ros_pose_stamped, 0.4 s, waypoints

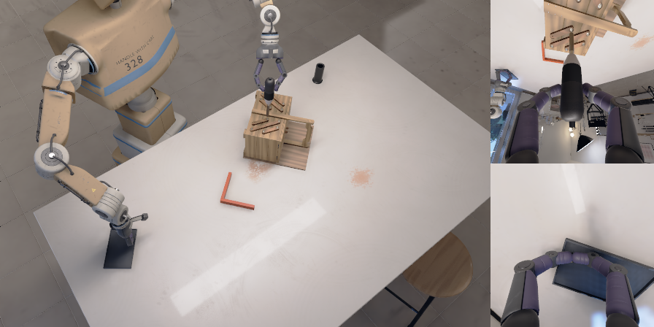R 336 -491 762, -9 9 -99, 72 -68 -13, 0, tips 0 -7 130, 0 7 130. L 553 115 1100, 33 -50 -80, 83 56 -1, 28, tips 0 22 145, 0 -23 146. Base. Camera 996 -780 2135, -28 47 -84, 85 52 0
right_pose: {position: {x: 0.3358, y: -0.4905, z: 0.7617}, orientation: {x: -0.916, y: -0.397, z: 0.024, w: 0.060}}
right_gripper: {position: 0.0000}
right_thumb: {thumb_x: 0.0000, thumb_y: -0.0073, thumb_z: 0.1298}
right_index: {index_x: 0.0000, index_y: 0.0069, index_z: 0.1300}
left_pose: {position: {x: 0.5535, y: 0.1145, z: 1.1002}, orientation: {x: 0.443, y: 0.840, z: -0.151, w: 0.275}}
left_gripper: {position: 0.0279}
left_thumb: {thumb_x: 0.0000, thumb_y: 0.0220, thumb_z: 0.1452}
left_index: {index_x: 0.0000, index_y: -0.0225, index_z: 0.1460}
base: {forward: 0.0000, left: 0.0000, turn_left: 0.000}

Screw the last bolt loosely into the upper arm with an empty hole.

right_pose: {position: {x: 0.3429, y: -0.4998, z: 0.7657}, orientation: {x: -0.917, y: -0.398, z: 0.006, w: 0.021}}
right_thumb: {thumb_x: 0.0000, thumb_y: -0.0012, thumb_z: 0.1258}
right_index: {index_x: 0.0000, index_y: -0.0019, index_z: 0.1244}
left_pose: {position: {x: 0.5533, y: 0.1147, z: 1.1012}, orientation: {x: 0.443, y: 0.840, z: -0.151, w: 0.275}}
left_gripper: {position: 0.0129}
left_thumb: {thumb_x: 0.0000, thumb_y: -0.0051, thumb_z: 0.1331}
left_index: {index_x: 0.0000, index_y: 0.0183, index_z: 0.1241}
base: {forward: 0.0000, left: -0.0001, turn_left: 0.000}
